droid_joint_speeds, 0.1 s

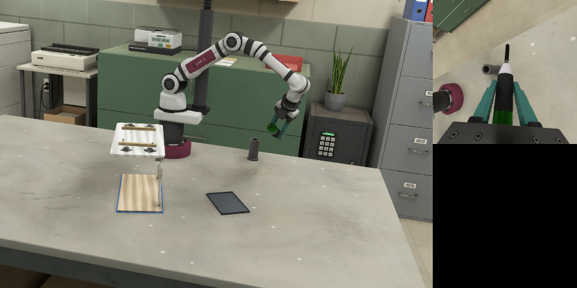R joints -78 46 75 -10 97 67, 10 417 148, -40 -26 -88, 35 84 -41, 36. Camera 1778 473 669, -94 -15 -32, -19 98 9

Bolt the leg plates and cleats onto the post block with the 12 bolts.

[0.42, 0.17, 0.08, 0.66, -0.40, -0.44, 1.00]
